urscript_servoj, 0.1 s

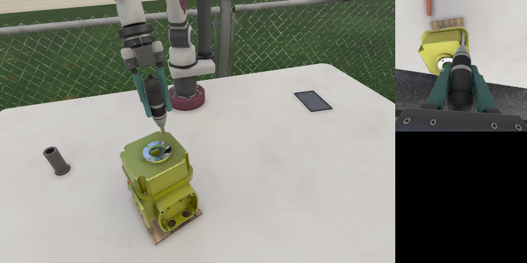R joints 23 17 93 -3 65 -56, 439 -130 274, 33 9 -94, -16 99 4, 35. Camera 866 -125 561, -74 15 -65, 22 97 -4
servoj([0.3981, 0.2940, 1.6213, -0.0555, 1.1302, -0.9855])
rq_move(143)

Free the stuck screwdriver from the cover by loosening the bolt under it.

servoj([0.3921, 0.2939, 1.6207, -0.0696, 1.1297, -0.9772])
rq_move(173)
